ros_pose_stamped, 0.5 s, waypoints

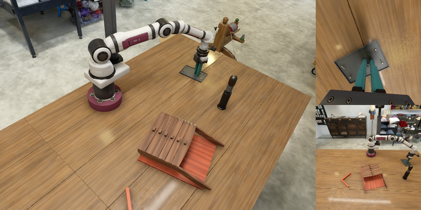R 217 520 15, 0 0 -100, 91 -41 0, 10. Camera 682 -484 829, -41 56 -72, 75 65 8
pose: {position: {x: 0.2174, y: 0.5198, z: 0.0150}, orientation: {x: 0.839, y: 0.544, z: -0.001, w: 0.000}}
gripper: {position: 0.0102}

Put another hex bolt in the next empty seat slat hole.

pose: {position: {x: 0.2176, y: 0.5188, z: 0.0180}, orientation: {x: 0.839, y: 0.544, z: -0.001, w: 0.000}}
gripper: {position: 0.0002}
